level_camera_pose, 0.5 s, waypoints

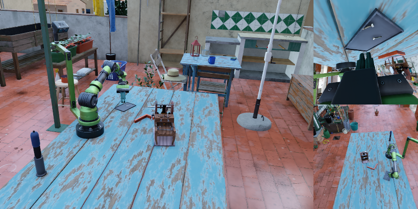R -226 756 1775, 11 71 -69, 99 0 16, 6. Camera 811, 2 40 92, 100 -4 0
R444689694511571431599500516006

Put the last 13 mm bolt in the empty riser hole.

R447667702498581442600501497000
